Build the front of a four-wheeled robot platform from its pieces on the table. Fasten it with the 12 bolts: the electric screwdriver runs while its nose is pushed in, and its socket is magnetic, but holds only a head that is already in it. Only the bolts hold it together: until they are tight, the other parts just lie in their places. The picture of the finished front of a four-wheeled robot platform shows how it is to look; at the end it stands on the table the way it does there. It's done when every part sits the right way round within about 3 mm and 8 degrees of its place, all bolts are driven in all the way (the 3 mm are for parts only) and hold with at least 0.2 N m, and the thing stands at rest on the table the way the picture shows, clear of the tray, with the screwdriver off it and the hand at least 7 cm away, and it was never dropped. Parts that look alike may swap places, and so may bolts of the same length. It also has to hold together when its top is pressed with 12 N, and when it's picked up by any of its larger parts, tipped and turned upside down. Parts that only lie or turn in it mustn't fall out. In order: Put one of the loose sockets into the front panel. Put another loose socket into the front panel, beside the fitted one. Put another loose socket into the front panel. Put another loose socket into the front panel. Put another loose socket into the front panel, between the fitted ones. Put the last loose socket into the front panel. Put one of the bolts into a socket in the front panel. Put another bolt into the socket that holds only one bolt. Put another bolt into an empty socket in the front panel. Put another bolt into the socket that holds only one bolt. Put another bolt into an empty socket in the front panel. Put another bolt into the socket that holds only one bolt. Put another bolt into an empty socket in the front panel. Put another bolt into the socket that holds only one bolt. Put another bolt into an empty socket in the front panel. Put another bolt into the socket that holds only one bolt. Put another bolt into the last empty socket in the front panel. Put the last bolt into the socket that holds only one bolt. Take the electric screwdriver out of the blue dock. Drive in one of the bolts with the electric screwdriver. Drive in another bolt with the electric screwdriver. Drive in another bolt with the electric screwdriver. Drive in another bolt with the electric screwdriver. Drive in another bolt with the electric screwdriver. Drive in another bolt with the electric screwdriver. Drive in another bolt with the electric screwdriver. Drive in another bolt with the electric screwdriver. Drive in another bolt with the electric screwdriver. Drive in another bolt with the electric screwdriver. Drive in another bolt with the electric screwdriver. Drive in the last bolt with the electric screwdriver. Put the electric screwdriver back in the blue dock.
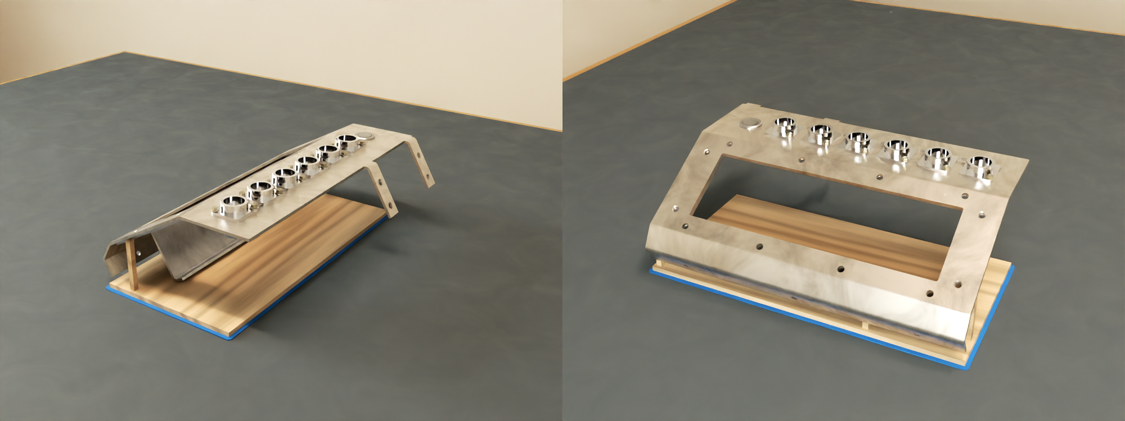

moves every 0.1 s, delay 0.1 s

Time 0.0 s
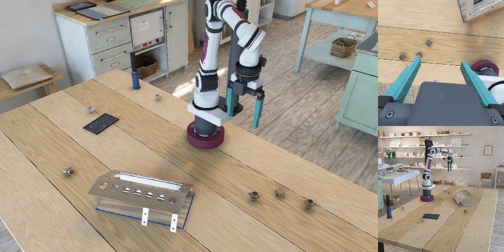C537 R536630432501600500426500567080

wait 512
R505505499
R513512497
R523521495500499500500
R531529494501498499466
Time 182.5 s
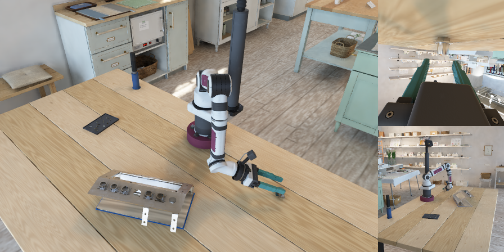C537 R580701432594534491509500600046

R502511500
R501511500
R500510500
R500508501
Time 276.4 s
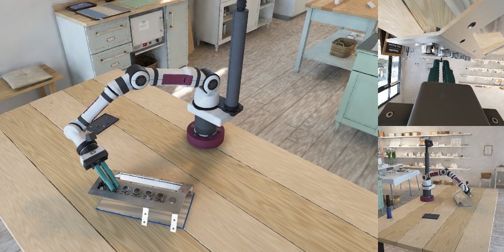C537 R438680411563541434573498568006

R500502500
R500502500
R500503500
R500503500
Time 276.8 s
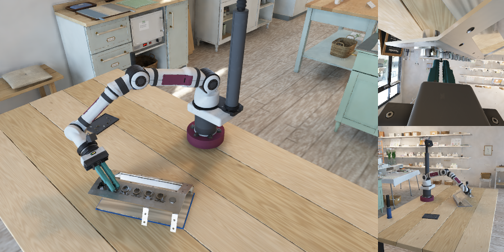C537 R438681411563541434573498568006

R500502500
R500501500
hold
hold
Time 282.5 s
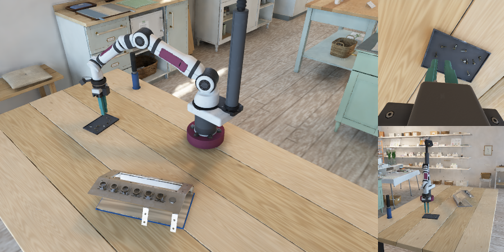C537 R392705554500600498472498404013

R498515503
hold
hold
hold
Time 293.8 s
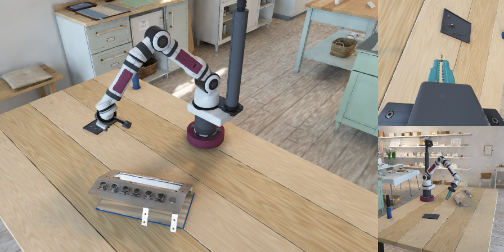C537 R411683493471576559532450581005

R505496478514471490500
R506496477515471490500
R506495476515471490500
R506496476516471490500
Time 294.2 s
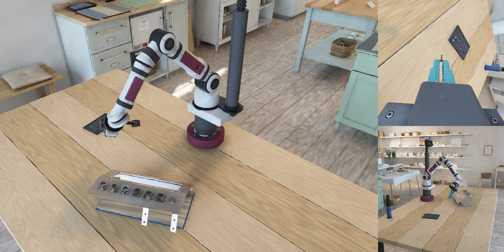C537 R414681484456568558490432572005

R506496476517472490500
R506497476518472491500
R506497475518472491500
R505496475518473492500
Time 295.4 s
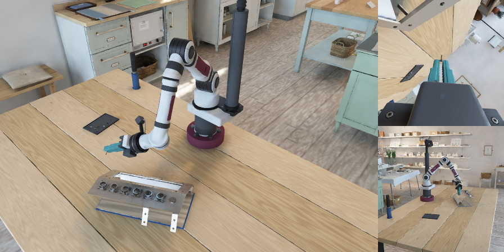C537 R422677451416545531445433451005

R506496470524475499500
R508497469524476500500
R510497467524476501500
R512498462522476502500
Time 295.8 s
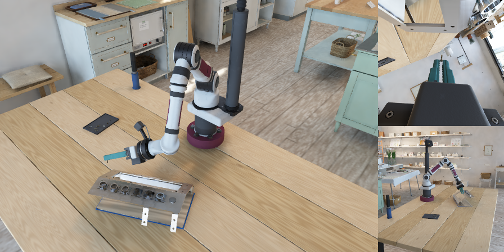C537 R425675438409538515469457415005

R513501460519479503500
R512505463513485502500
R509509471507490501500
R505513483502494501500
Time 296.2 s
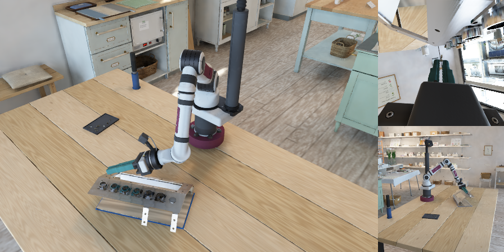C537 R430677424406533501491476403005

R502513493
R501508498
R500502500
hold
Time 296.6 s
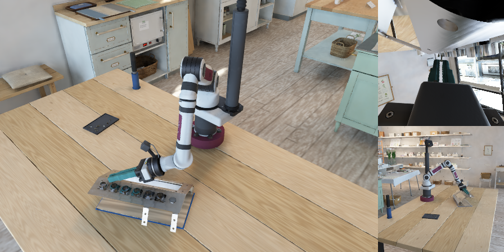C537 R430681422405533498493475403005

hold
hold
R500500500
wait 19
R500500499
R500500498
R501501498
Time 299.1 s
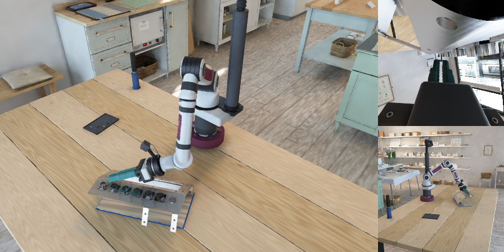C537 R430680422406533499493475403005

hold
R500502499
R500502499
R500503500
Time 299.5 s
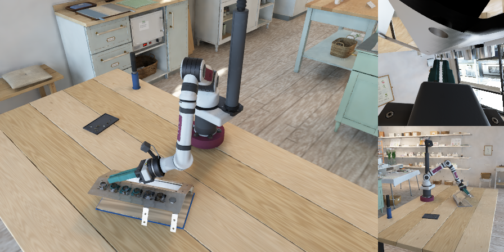C537 R431681421406533499493475403005

hold
R500501500
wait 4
R500500500500500500514
R500500500500500500504
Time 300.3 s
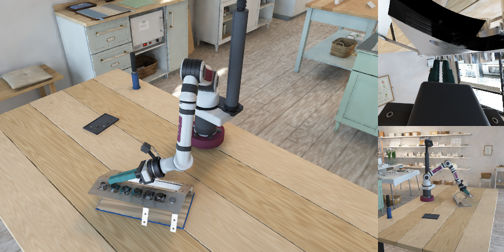C537 R431682421406533498493475403005

hold
hold
hold
hold
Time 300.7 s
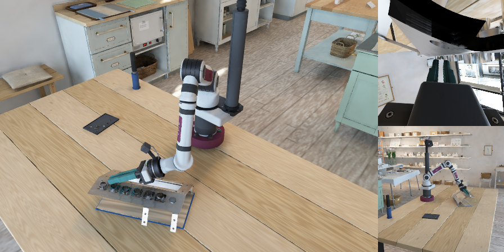C537 R431682421406533498493475403009

hold
hold
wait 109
R501498501
R502491505
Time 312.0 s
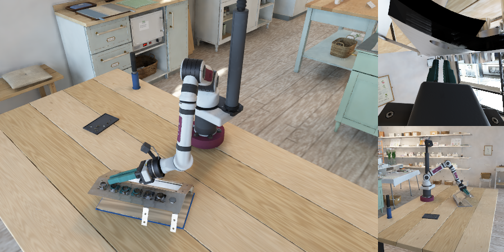C537 R431682421406533498493475403009

R502484513499501499500
R497484528497504497500
R490489542495508495500
R485498551492512492500
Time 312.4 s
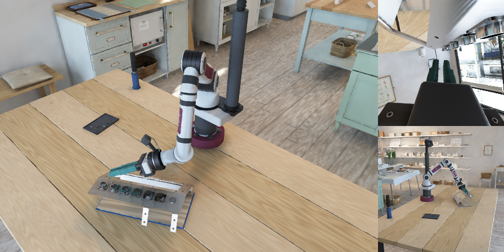C537 R430676429407536500489473404009

R484504554490516490504
R484507555489518488500
R484508556488519488500
R486508556488519488500
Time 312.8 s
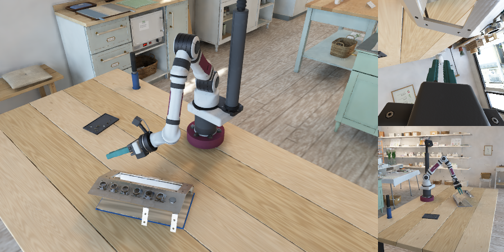C537 R423678451414550513465463414013

R486509556488519488500
R485509556487519487500
R485508555487519487500
R487507555488519487500
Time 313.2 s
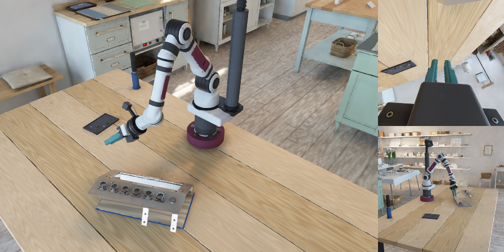C537 R417681474430567523438457434013

R489507554488519488500
R489507555488519488500
R488508555488518488500
R489509551489517489500
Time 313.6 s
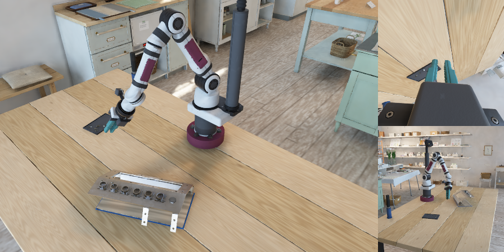C537 R412684496450583525417461461013

R491509546490516490500
R492509541491515491500
R491509540491514491500
R491510542490515490500
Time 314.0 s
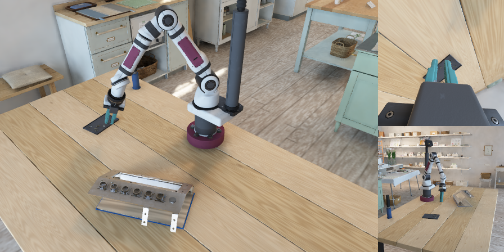C537 R408688515468592521406470486013

R490512545489516489500
R489516548489517489500
R488519550489517489500
R488522547490516490500
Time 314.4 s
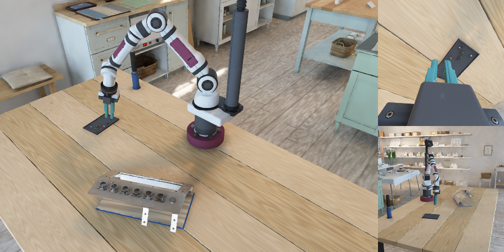C537 R404694533487599510402486512013

R489524541491514491500
R491525533494510494500
R493524525497505497500
R495522514
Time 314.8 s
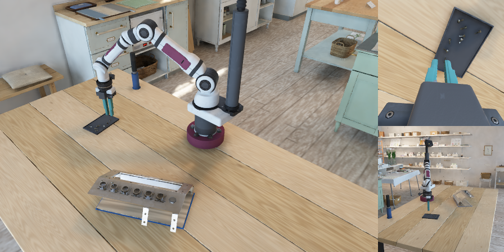C537 R400703549500600499404500529013

R497518505500501500500
R499511501
hold
hold
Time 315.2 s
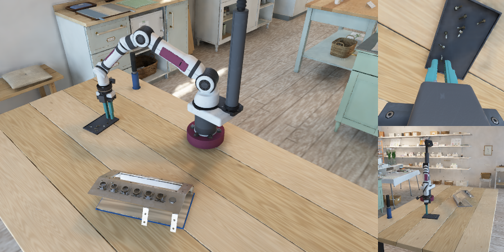C537 R399709551500600498405501530013

hold
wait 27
R500501501500499500500
R500504501501498500500
R499505501501498500500
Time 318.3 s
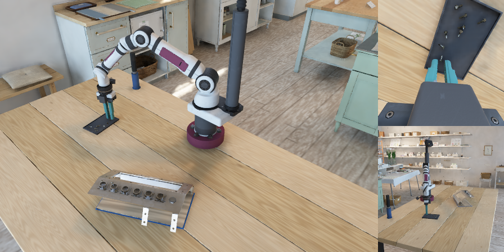C537 R399710551500600499404500529013

R499505501500498500500
R500504501
R501504501
R500503500
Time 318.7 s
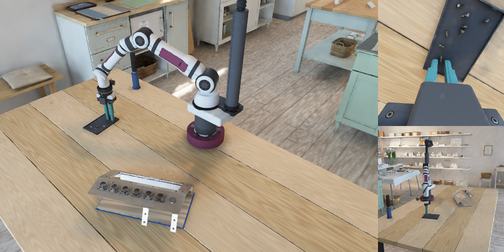C537 R399712552500600499404500527013

R500502500
R500503500
R500504501
R500500500
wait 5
R500500500500500500494
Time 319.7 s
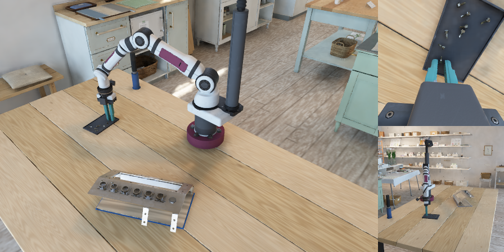C537 R399712552500600499404500527013

hold
hold
R500500500500500500497
hold
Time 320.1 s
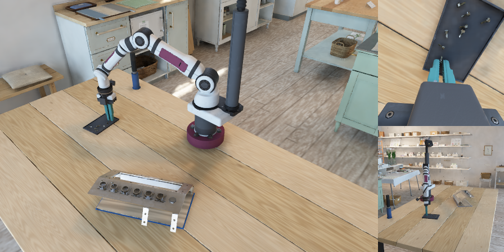C537 R399712552500600499404500527006

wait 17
R501492499
R502481496500501500500
R505472485501503498500
R509469472501507495500
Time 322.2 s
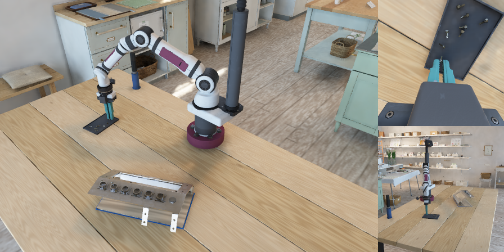C537 R399707550500600499404500528006

R513472462501512491500
R516477458502517488500
R517480453503521485500
R517481449503522484500
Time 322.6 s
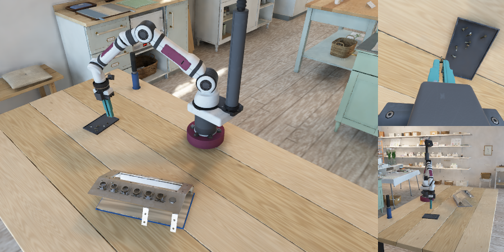C537 R405696535513599501412511546006

R518483447502523483500
R518484448502523483500
R519485447502523483500
R520486446503523483500
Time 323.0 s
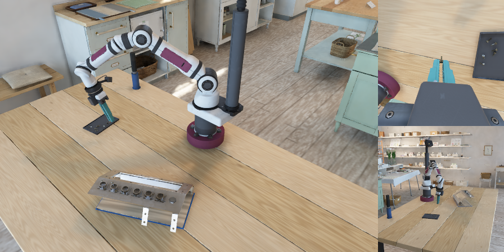C537 R412689514535594498435525572006

R521488446503523483500
R521490445502524484500
R519492446502524484500
R516494447502523483500
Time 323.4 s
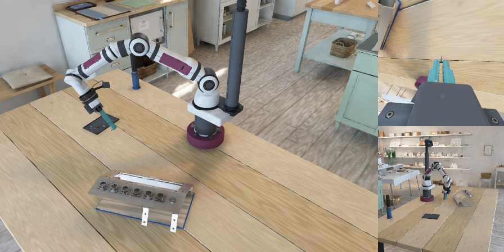C537 R421684491553584488468532589006

R516494448502523483500
R517492446502524484500
R516491446502524484500
R515492445502524483500
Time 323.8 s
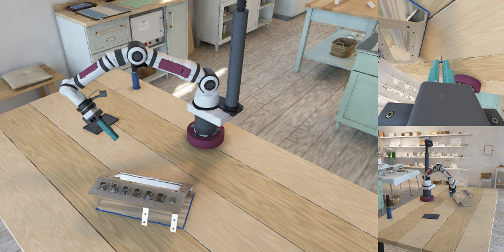C537 R428680470564572473506531595006

R515492446502524484500
R516492445503524484500
R518492446503524484500
R519492447502524484500
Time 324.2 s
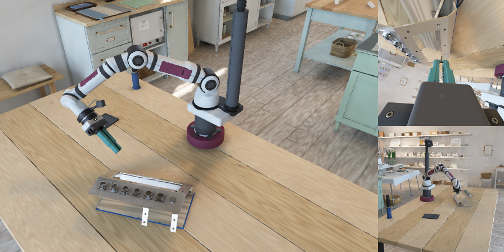C537 R435677448567558454542520588006

R518492447502524484500
R517493445502523484500
R515495448502520487500
R513498453502517489500
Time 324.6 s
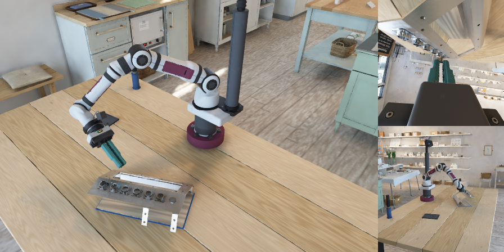C537 R442674426562546436570504571006

R512503461501512492500
R511508468500507496500
R507512478
R503514488500502500500
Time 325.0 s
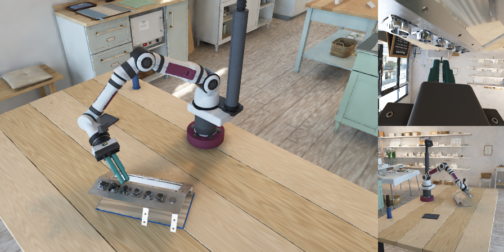C537 R447676411557542429579495561006

R500511495
R500506499
hold
hold
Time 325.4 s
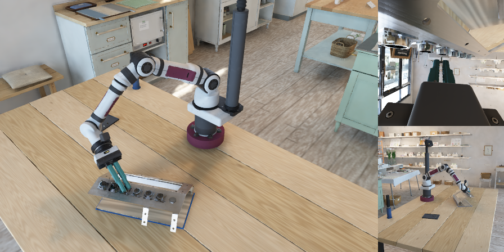C537 R448680409556542428580495560006

hold
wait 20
R500501499
R500503499
R501504499
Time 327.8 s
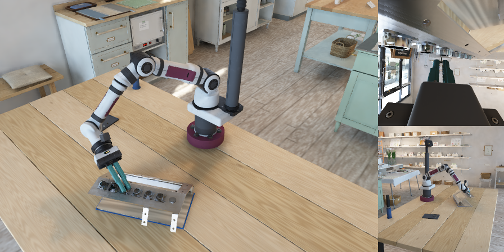C537 R448680408556542428580496560006

R501504500
R500504500
R500503500
R500503500
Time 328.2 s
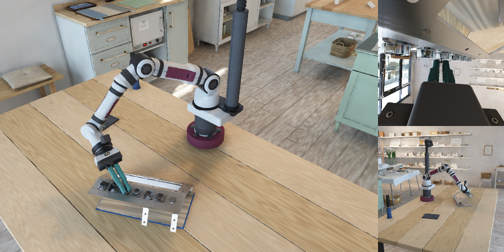C537 R448682408556542428580496560006

R500503500
hold
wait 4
R500500500500500500505
R500500500500500500504
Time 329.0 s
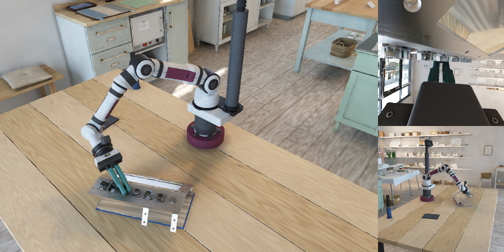C537 R448682408556542428580496560006

hold
hold
hold
hold
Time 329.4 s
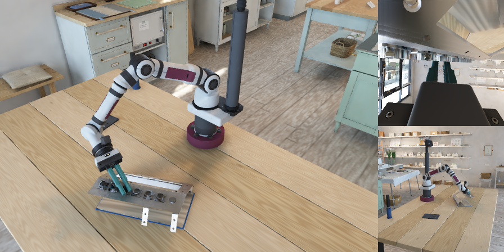C537 R448682408556542428580496560010

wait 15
R499499501
R497493505
R495486512500501501500
R490485525499501505500
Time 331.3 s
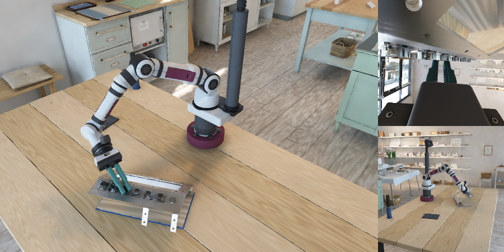C537 R447681410555542428580496559010

R485489537497501510500
R482495542495496517500
R483500541494491524503
R483503539495486528500
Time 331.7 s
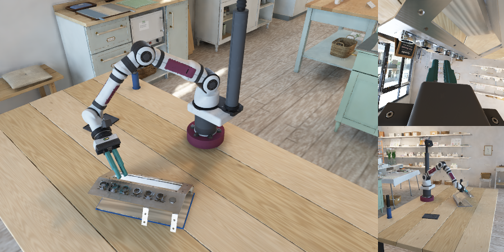C537 R440677424548548426579514560010

R483504537495484529500
R483505537495483529500
R484506538496482529500
R485506539497481528500
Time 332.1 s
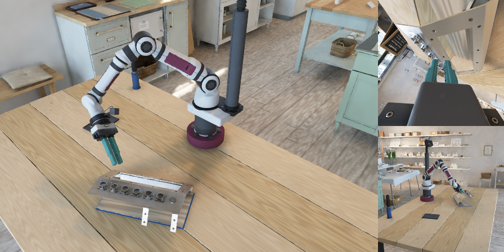C537 R433678440541560431552547572013

R485507540498481527500
R485506540498480527500
R484506539499478527500
R485506538500477526500
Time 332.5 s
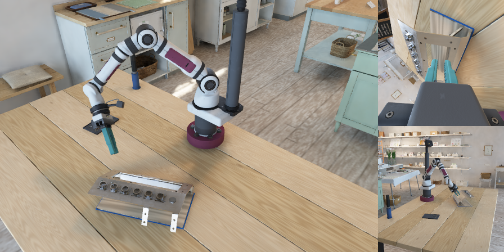C537 R427681456532572438509563577013

R485506537501477525500
R485504537501476524500
R485503538502475523500
R485504540503475522500
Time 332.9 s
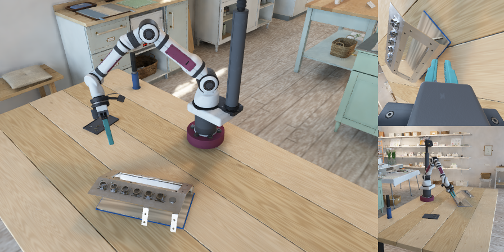C537 R421683472524581447462558572013

R485505542504474521500
R485507541504473520500
R485508540505472519500
R485508539506472518500
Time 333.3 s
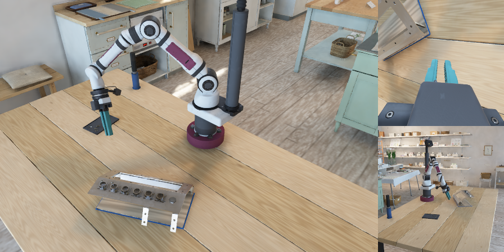C537 R415685488516589458424538553013

R485508539506472517500
R485508539507471515500
R485508540507470514500
R486508540508470513500
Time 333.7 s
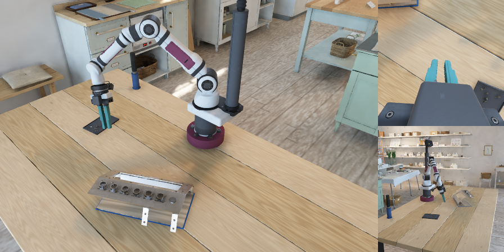C537 R409688504509595470403516519013

R487510539508469512500
R487512538508469511500
R487512537509468510500
R487513538509468508500
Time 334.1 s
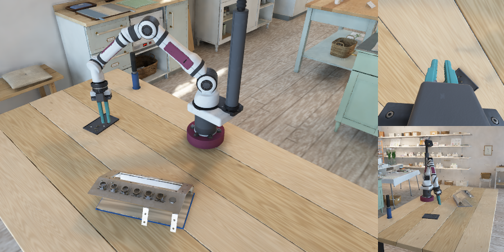C537 R403692520503598482403499477013

R488515539509468507500
R488518539508471505500
R487522537508474504500
R489524532506481502500
